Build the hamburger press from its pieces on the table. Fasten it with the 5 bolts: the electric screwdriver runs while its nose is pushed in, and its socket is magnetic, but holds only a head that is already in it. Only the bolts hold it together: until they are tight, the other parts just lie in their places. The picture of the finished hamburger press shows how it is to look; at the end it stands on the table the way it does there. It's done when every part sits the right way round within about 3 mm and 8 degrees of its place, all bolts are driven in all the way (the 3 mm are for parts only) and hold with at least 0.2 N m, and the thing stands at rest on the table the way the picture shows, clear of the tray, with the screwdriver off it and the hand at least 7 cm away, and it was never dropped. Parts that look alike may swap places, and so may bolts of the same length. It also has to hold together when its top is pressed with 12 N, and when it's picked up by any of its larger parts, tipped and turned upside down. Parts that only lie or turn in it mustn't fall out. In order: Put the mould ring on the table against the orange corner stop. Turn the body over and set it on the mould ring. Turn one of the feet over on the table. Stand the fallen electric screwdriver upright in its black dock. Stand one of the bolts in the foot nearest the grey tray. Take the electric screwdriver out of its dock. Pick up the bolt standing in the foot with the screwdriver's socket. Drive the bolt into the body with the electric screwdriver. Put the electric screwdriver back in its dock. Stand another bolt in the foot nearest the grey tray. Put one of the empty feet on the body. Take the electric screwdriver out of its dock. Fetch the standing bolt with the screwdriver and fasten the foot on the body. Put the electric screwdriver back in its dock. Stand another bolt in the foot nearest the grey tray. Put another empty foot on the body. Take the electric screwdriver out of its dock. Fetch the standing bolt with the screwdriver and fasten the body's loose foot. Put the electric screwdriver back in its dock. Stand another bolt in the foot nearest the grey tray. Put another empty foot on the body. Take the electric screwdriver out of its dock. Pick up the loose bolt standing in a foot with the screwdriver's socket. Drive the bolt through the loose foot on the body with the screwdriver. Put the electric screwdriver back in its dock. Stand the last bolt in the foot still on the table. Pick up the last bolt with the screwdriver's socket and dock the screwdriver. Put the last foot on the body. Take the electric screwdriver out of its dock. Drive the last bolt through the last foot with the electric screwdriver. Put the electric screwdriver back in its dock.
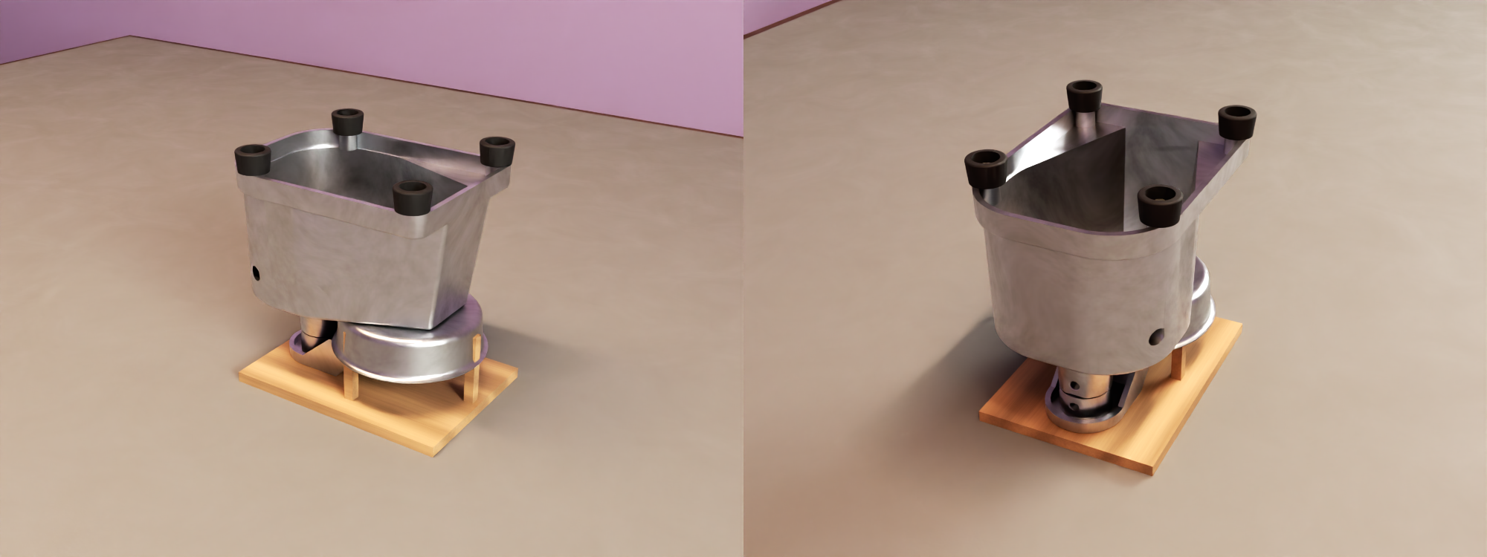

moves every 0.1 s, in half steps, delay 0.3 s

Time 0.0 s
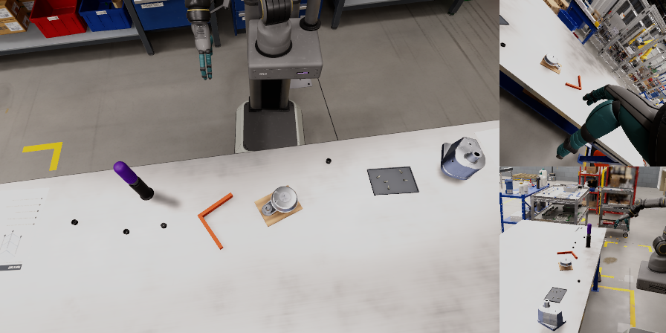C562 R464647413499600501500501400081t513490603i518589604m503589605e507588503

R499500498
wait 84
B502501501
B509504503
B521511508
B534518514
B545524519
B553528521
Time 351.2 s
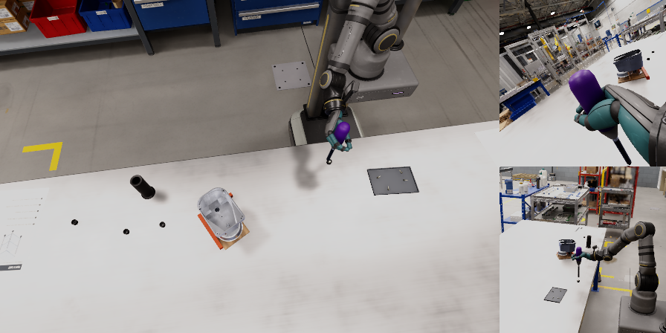C562 R566676356560531426421505438000t513539603i518553603m504542604e588609456

Rt500505498m500498499
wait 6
Rt499504499
hold
hold
hold
Rt500505498
hold
hold
hold
hold
Rm501497499
hold
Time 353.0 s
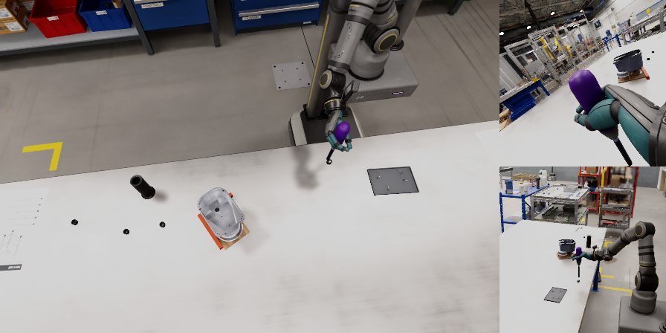C562 R566676356560531426421505438000t513539603i518553603m503542604e588609456

hold
Rm500497498
hold
hold
hold
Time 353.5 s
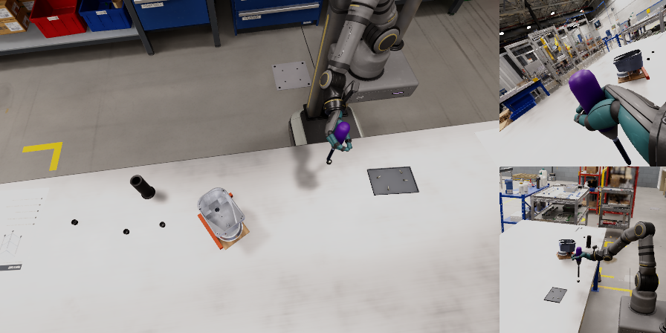C562 R566676356560531426421505438000t513539603i518553603m504542604e588609456

hold
R503498501
R505500502500500500500
R509502504498500501500
R510506506497500499500
R511508508496500500500
R511508508
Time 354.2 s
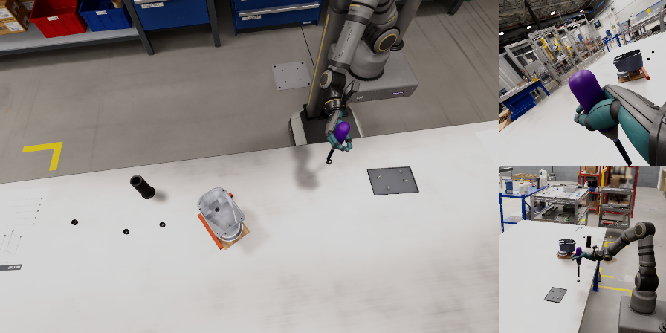C562 R567676356560530426421505439000t513539603i518553603m504541603e588609456

R508508507
R506506503
R502504499500500500500m500498499
R499502498
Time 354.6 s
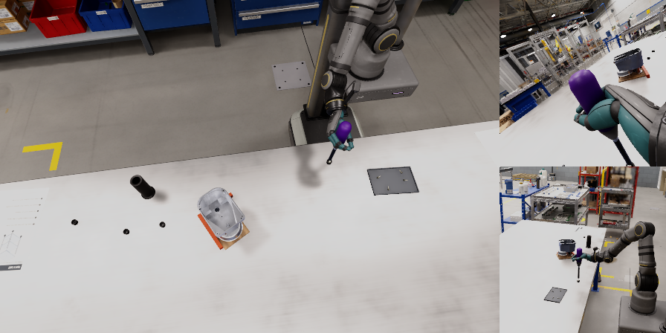C562 R568677357560529425421504438000t513539603i518553603m504541603e588609456

hold
hold
hold
Rt499504498
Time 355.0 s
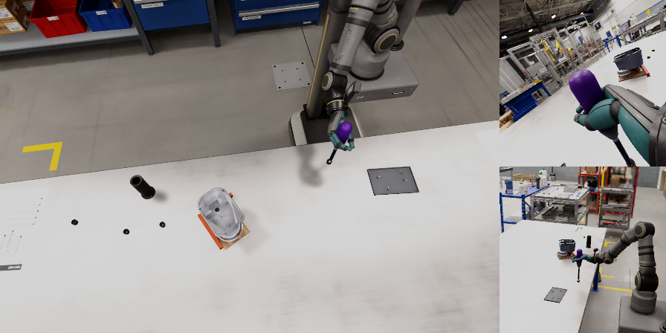C562 R569678357560528425421504438000t513539603i518553603m504541603e587610456

hold
Rt499504499
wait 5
R500500500
R500502500
hold
R499504498
hold
R500504500
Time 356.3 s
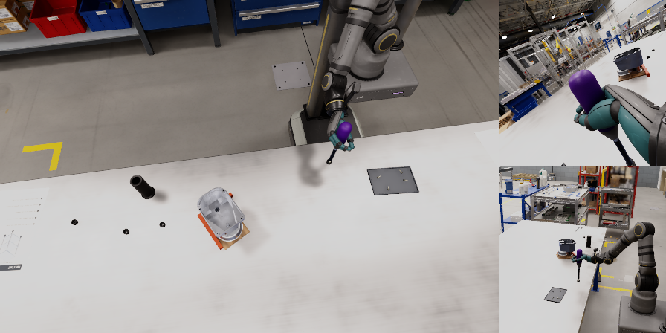C562 R569678357560528425421504438000t513539603i518553603m504541603e587610456

hold
R502504499
R500496500
R499496498
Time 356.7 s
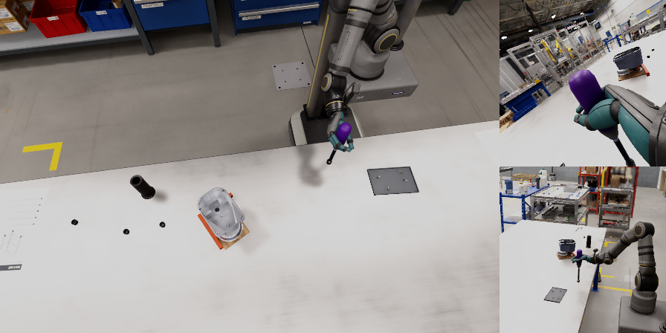C562 R569679357560528425421504438000t513539603i518553603m504541603e587610456

hold
hold
hold
Rt499505498
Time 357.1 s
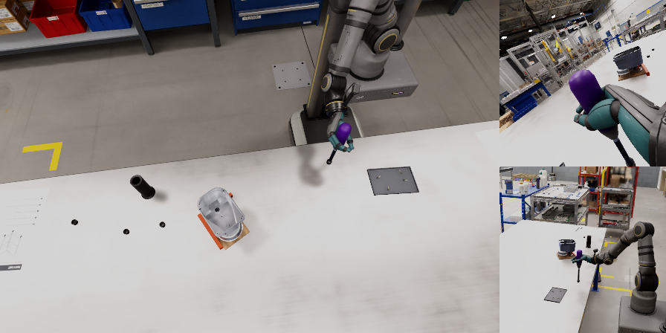C562 R569679357560528425421504438000t513539603i518553603m504541603e587610456

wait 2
R502500499
R502502499
hold
R503502501500492500500
R504502503500478500500
R505502504500464500500
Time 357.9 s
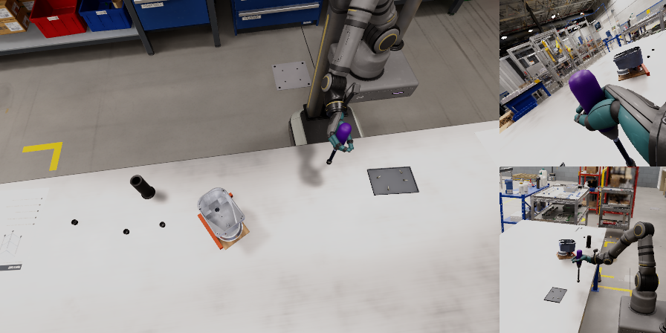C562 R569679357560528425421504438000t513539603i518553603m504541603e586610455

R504502507501456502500
R503502510501454502500
R503502510501452502500
R503502510502452499500
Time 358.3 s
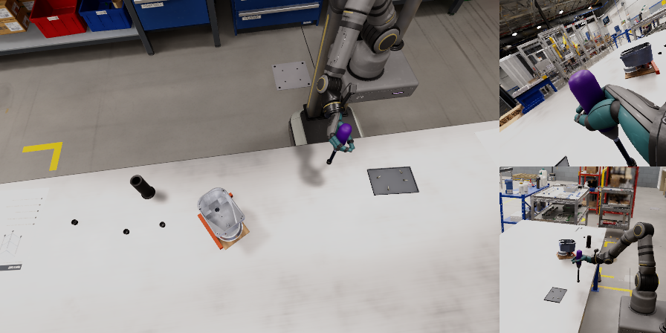C562 R570680357568527433429503430000t513539603i518553603m504541603e584611455

R503504510502452499500
R501502511502452499500
R501500511501452502500
R501500511501452502500
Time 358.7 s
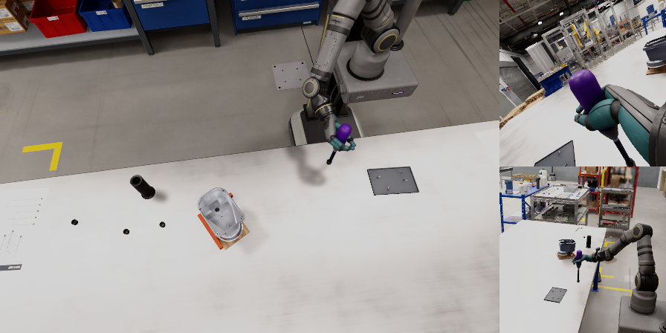C562 R571680359583528452450504414000t513539603i518553603m504541603e577615454

R501500511500452500500
R499500510500452500500
R499500510500452500500
R499500510500452500500
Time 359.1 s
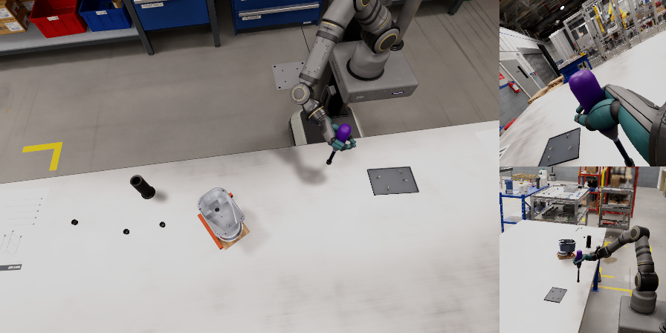C562 R571680362593528476474504404000t513539603i518553603m504541603e572621450

R499500510500454500500
R498500508500454500500
R496500509500454500500
R498500508500452500500
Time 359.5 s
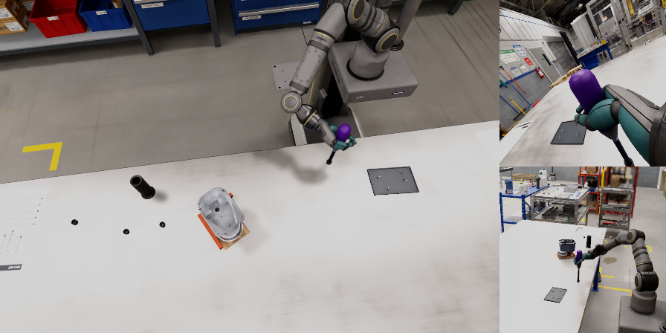C562 R571680364596528501500504400000t513539603i518553603m504541603e567628445

R496498509500452500500
R497498506502460499500
R497500504502474499500
hold
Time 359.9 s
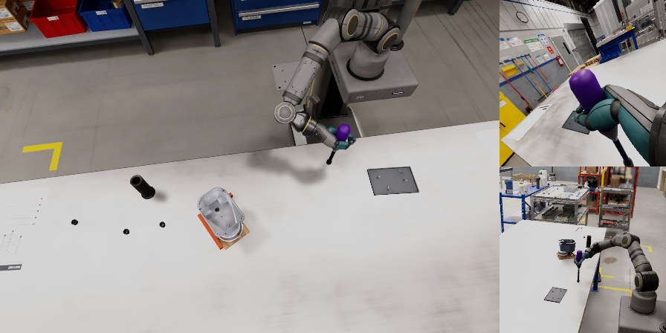C562 R571680367593528525525504403000t513539603i518553603m504541603e564636439

hold
hold
hold
Re516492484
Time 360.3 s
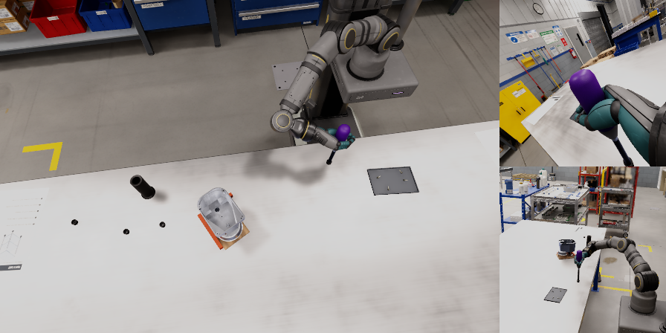C562 R570680368588527539539504408000t513539603i518553603m504541603e563644433

hold
hold
R498498505
R496498509
R496498509
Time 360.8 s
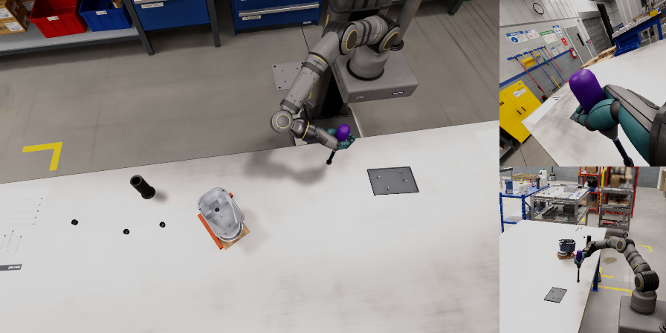C562 R570680368588527539539504408000t513539603i518553603m504541603e564643432

R497498506
Rt499504499
hold
R503498496
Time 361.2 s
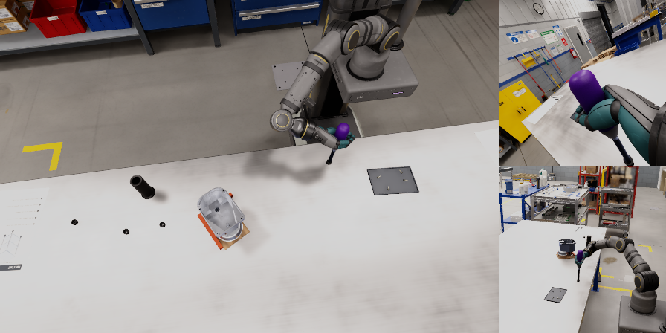C562 R570680369588527539539504408000t513539603i518553603m504542603e565642432

R503496494
hold
Rt500505498
R502498499499500503500
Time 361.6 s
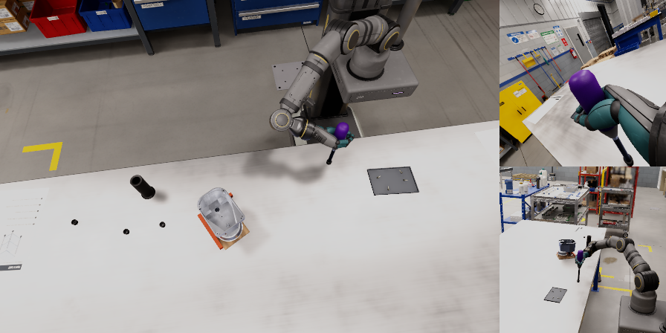C562 R570680369588527539539504408000t513539603i518553603m504542603e565642432

R502502499
R502504499
Rt499504499
R500498500
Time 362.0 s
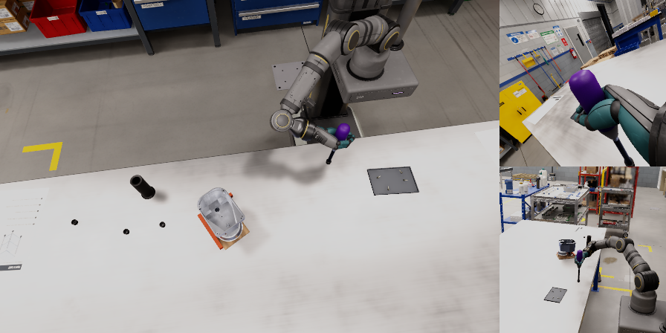C562 R570680368588527539539504408000t513539603i518553603m504542603e565642432

R498492501
R498486501
R500482500
R504478498
R505478497
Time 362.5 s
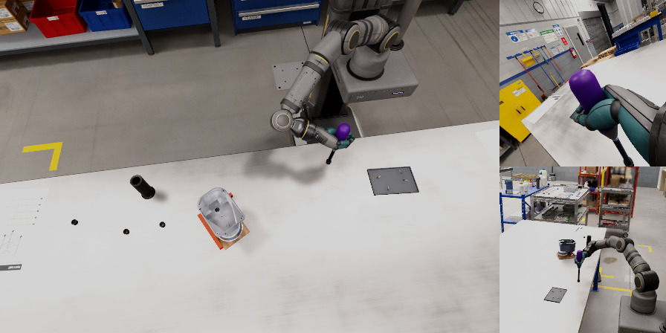C562 R570680368588528539539504408000t513539603i518553603m504542603e565642432

R510480493
R513486491
R514490488t500505498
R513492491
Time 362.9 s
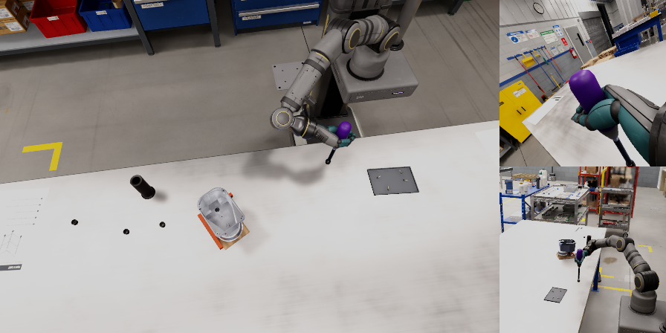C562 R570678368588528539539504408000t513539603i518553603m504542603e565641432

hold
R505496497
hold
hold
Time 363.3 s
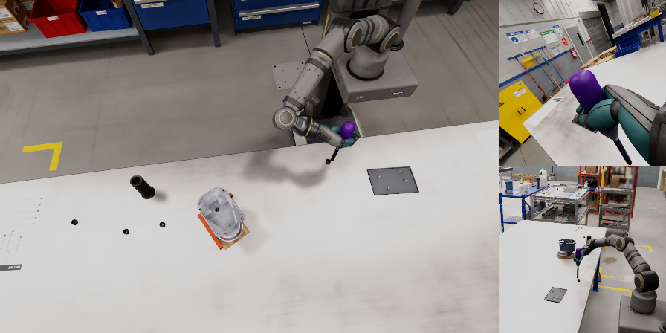C562 R572676366588528539539504408000t513539603i518553603m504542603e566640432

hold
hold
hold
hold
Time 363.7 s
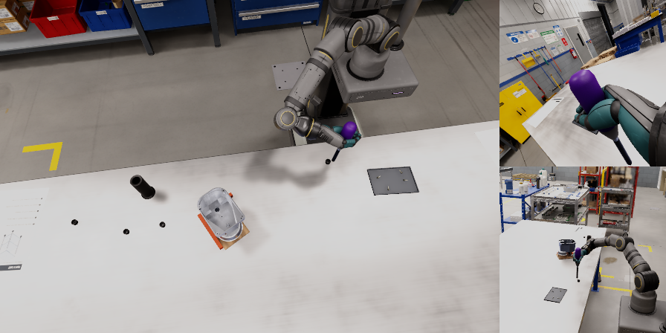C562 R573676366588528539539504408000t513539603i518553603m504542603e566640431

hold
hold
hold
hold
Rt499504499
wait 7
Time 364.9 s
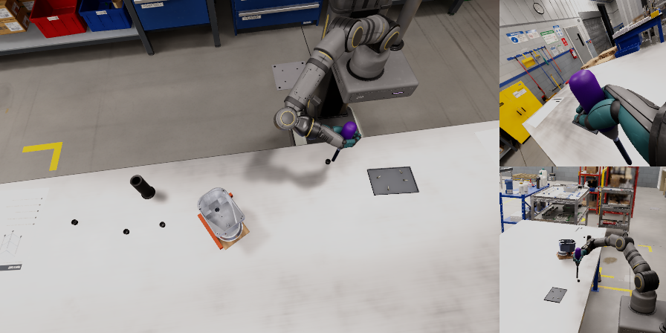C562 R573676366588528539539504408000t513539603i518553603m504542603e566640431

hold
hold
hold
Rt500505498
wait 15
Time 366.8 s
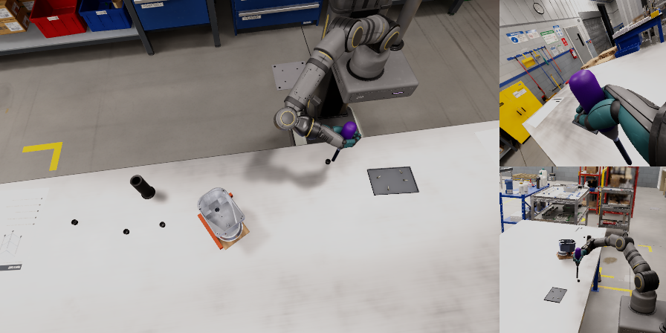C562 R573676366588528539539504408000t513539603i518553603m504542603e566640431

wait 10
R500494500
R497476499498502501500
R494454497498506501500
R489436492498516501500
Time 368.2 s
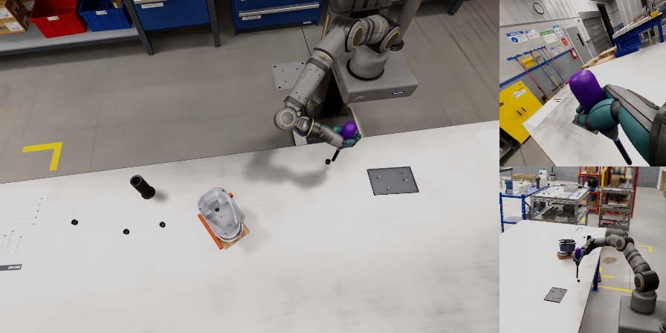C562 R573676366588528539539504408000t513539603i518553603m504542603e566640431

R484430488500524500500
R482434483500530500500
R478440480500534500500
R477446478500534500500
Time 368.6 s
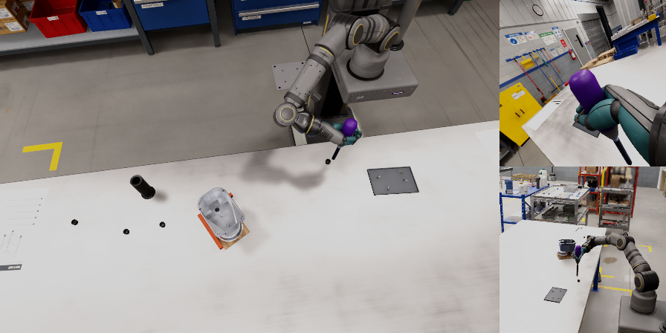C562 R572670366589528536536504407000t513539603i518553603m504542603e567638433

R477450478500536500500
R476454481498536501500t499504499
R476456481498536501500
R476458481498534501500
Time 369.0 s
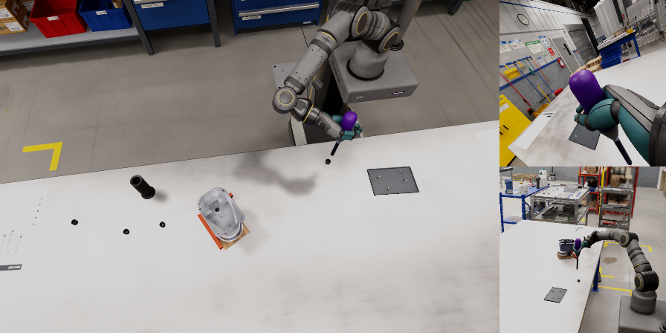C562 R569661362594528520520504402000t513539603i518553603m504542603e569631437

R476460481500534500500
R476460481500534500500
R476458481500536500500
R476460481500536500500
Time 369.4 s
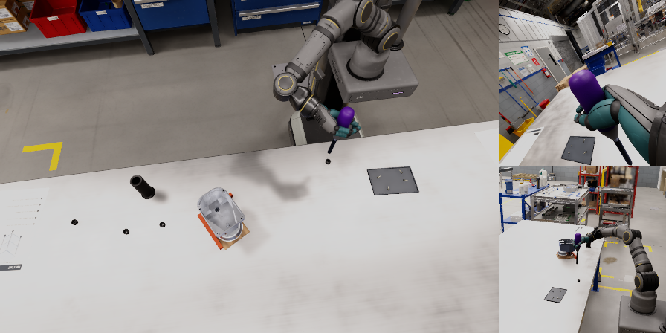C562 R565654359596528502501504400000t513539603i518553603m504542603e571626441

R476460481498534501500
R478460480498532501500
R478462480499528503500
R479464482501522502500
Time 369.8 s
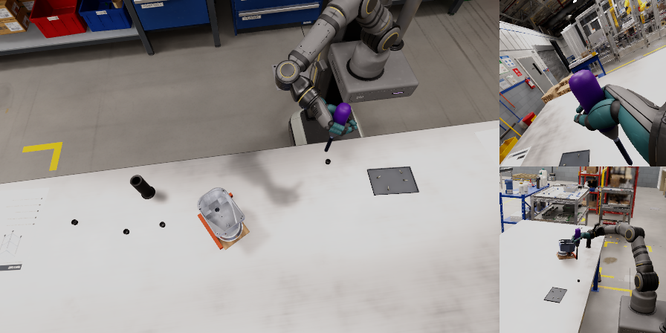C562 R561648355595527483482504402000t513539603i518553603m504542603e574621445

R482468487501516502500
R486476491500510500500
R494486497
hold
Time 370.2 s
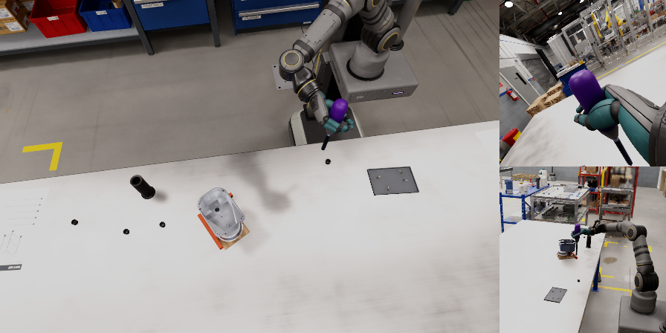C562 R557642352591528468466503406000t513539603i518553603m504542603e578618447

hold
hold
Rm500498500
hold
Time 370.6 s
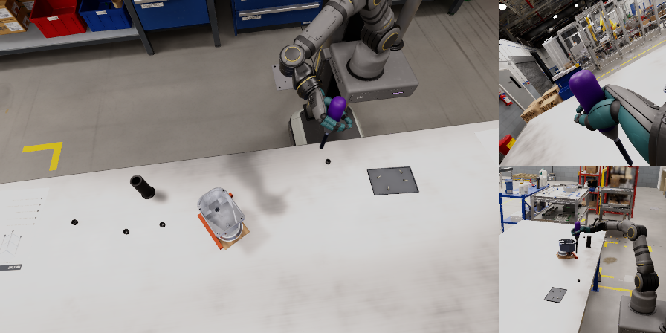C562 R555639351589527464462503407000t513539603i518553603m504542603e578617447

B502495500
Rm500498499 B506486500
B511474500
B515464500
B519454500
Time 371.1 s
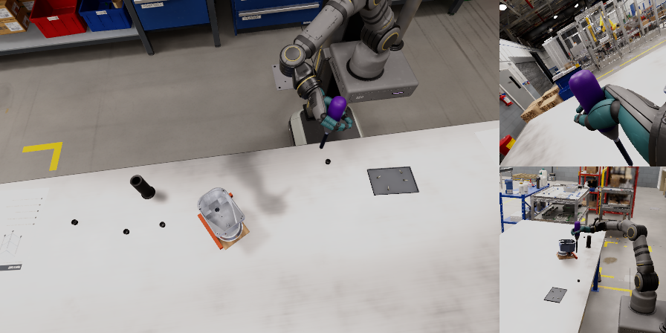C562 R555639350589527464462503408000t513539603i518553603m503542604e578617447

B522446499
B525440499
B527436500
Rt500505498 B528433500
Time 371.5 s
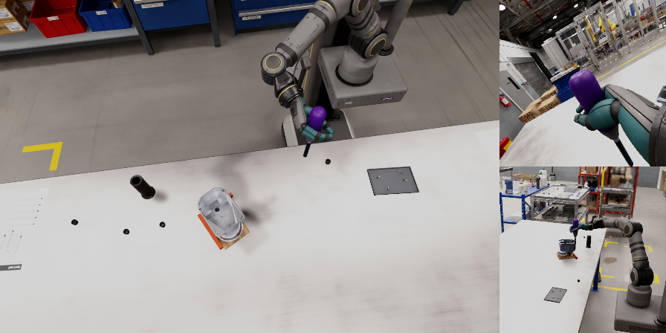C562 R540639342589527464462503408000t513539603i518553603m503542604e566617440

B528431500
B527432499
B526436499
R502498499501500502500 B525441500
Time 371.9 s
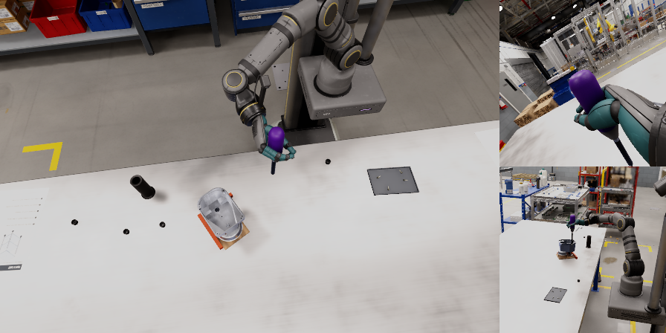C562 R516639329589527464462503408000t513539603i518553603m503542604e542617427

B522448500
B518456500
B514465500
B510475500
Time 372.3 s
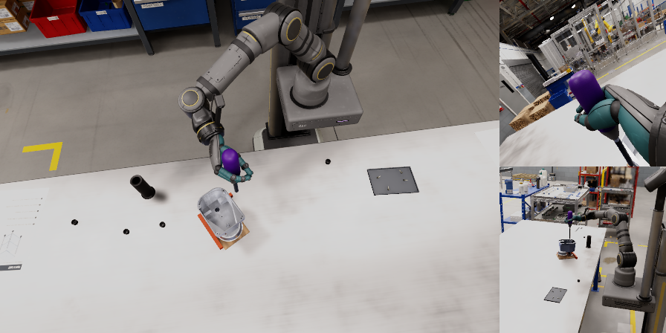C562 R492639316589527464462503408000t513539603i518553603m503542604e518617414

Rt499504499m501497499 B506487500
R504496503
hold
Rm500497498
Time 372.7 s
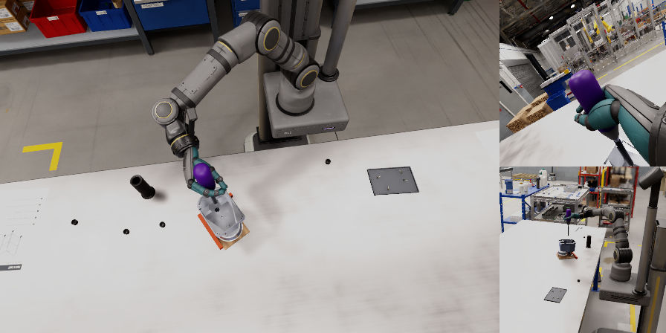C562 R479640309589527464462504408000t513539603i518553603m503542604e503617406

Ri500500501
hold
Ri500499500m500498499
hold
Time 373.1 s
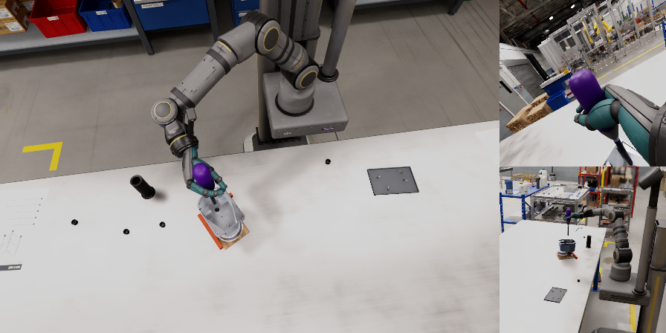C562 R479639309589528464462503408000t513538603i518553604m504541604e503617406

hold
hold
Rt500505498
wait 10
Rt499504499
R500496500
R500486500
R503482501
R504502500
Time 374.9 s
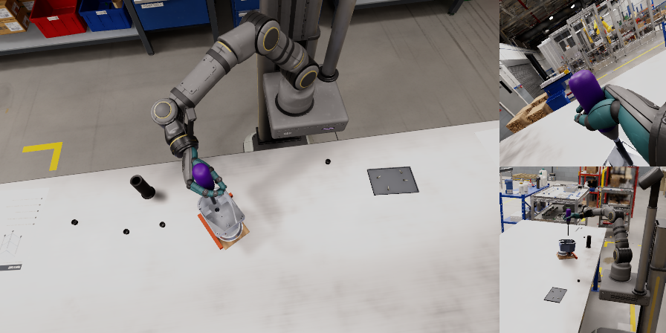C562 R479639309589527464462503408000t513539603i518553604m503541603e503617406

R507530501501498502500
R504544500m500499500
R502538499
hold
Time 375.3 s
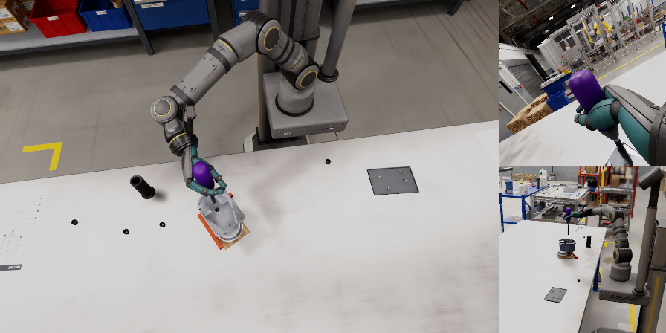C562 R480638310589528464462503408000t513539603i518553604m503541603e503617406

R500508500m500498499
hold
hold
hold
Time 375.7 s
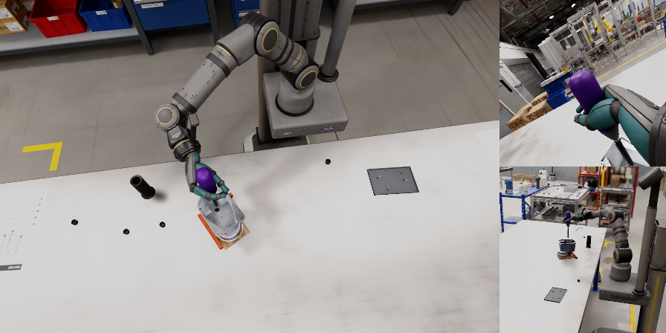C562 R480644309589528465463503407000t513539603i518553604m503542604e502618406

hold
Rt500505498
hold
hold
hold
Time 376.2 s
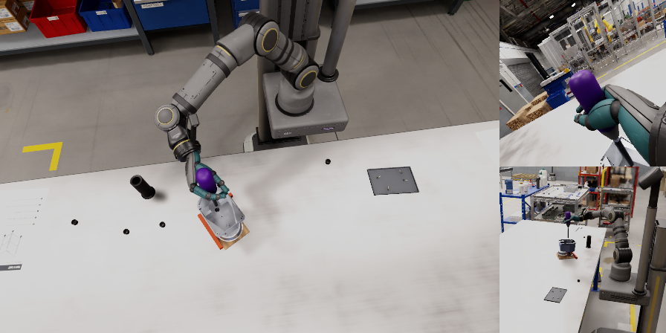C562 R480644310589528465463504407000t513539603i518553604m503542604e502618406

Rt499504499
hold
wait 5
Rt500505498
hold
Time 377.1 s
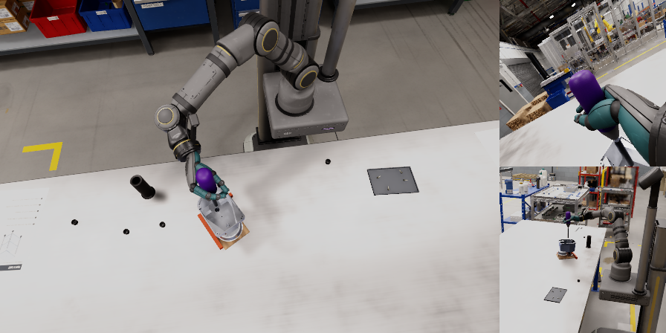C562 R480644310589528465463504407000t513539603i518553604m503542604e502618406

hold
hold
Rt500504499i500498500
hold
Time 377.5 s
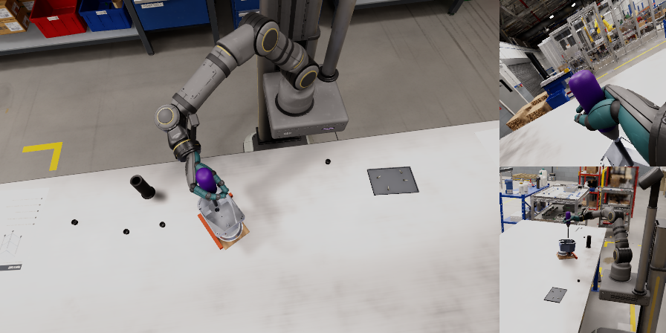C562 R480644310589528465463504407000t513539603i518553604m503542604e502618406

hold
hold
hold
hold
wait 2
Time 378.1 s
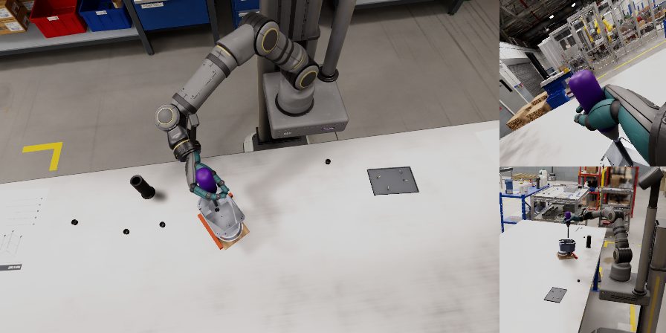C562 R480644310589528465463504407000t513539603i518553604m503542604e502618406

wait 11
Ri500498499
hold
hold
Ri500499500
hold
hold
hold
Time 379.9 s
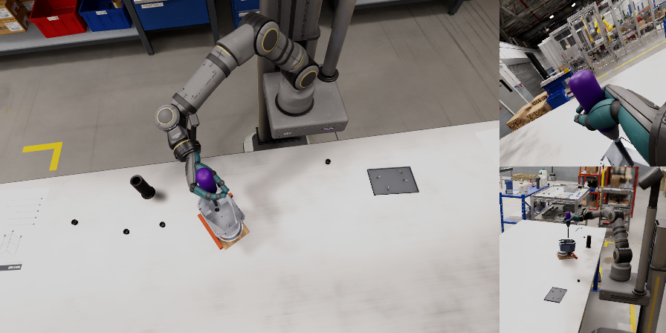C562 R480644310589528465463504407000t513539603i518553604m503542604e502618406

hold
hold
hold
hold
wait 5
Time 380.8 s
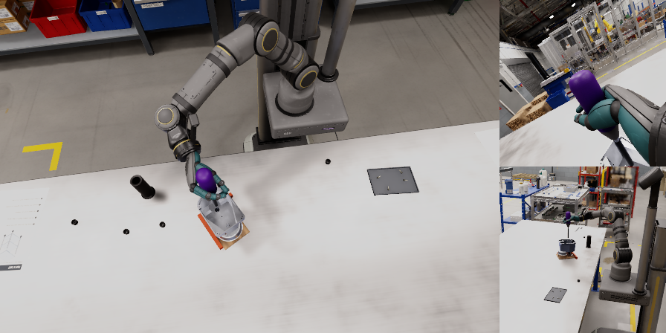C562 R480644310589528465463504407000t513539603i518553604m503542604e502618406

hold
hold
hold
hold
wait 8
